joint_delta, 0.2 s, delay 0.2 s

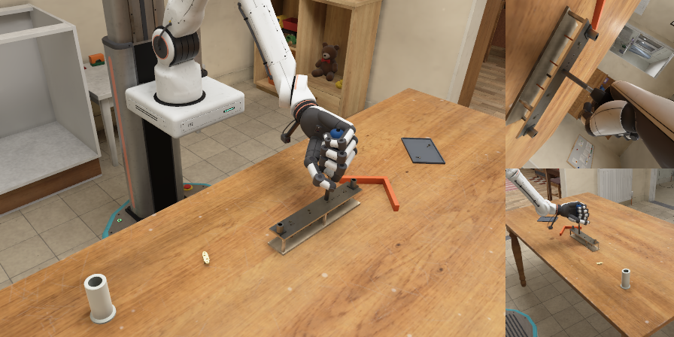R joints -4 28 118 53 -54 -99, 753 -115 162, 48 -86 -18, 85 50 -18, 0, tips 49 92 146, 29 59 91, 8 55 93, -14 51 86, -31 49 81. Torso joints 448. Base. Camera 1228 -779 717, -60 58 -55, 69 73 1

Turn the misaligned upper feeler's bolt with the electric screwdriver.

R501499501496501500500t499501500i501507492m501509492r498510491l499507492 B500500500
